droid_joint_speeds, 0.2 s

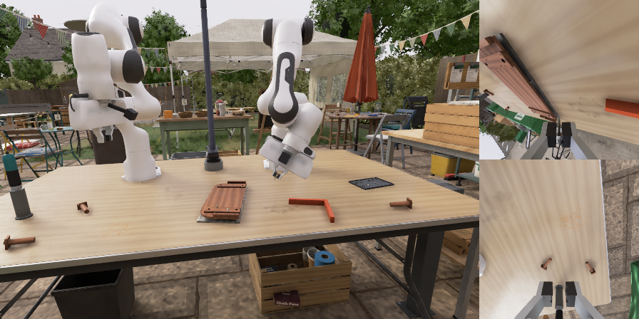R joints 24 -11 -20 140 -5 50 -66, 519 -329 271, 0 0 -100, 96 -28 0, 15. L joints -2 9 18 152 86 27 -95, 447 219 92, 13 -54 -83, 53 74 -40, 6. Camera 1301 -38 380, -96 13 -25, 14 99 -3

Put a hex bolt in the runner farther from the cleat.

[0.00, 0.00, 0.00, 0.00, 0.00, 0.00, 0.00, 0.82, 0.14, -0.02, 0.09, 0.00, -0.64, 0.05, -0.45, 1.00]
